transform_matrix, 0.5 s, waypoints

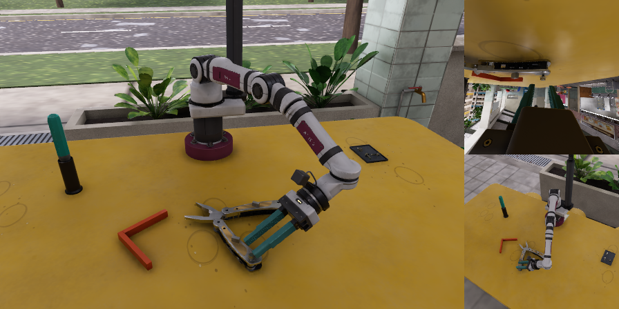R 555 34 61, 23 -85 -48, 97 25 2, 28. Camera 1041 -95 548, -87 15 -48, 17 99 0
matrix: -0.100 0.969 0.226 0.555 0.473 0.246 -0.846 0.034 -0.876 0.023 -0.482 0.061; gripper: 0.028

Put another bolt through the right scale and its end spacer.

matrix: -0.440 0.851 0.287 0.457 0.523 0.503 -0.689 0.192 -0.730 -0.153 -0.666 0.068; gripper: 0.038
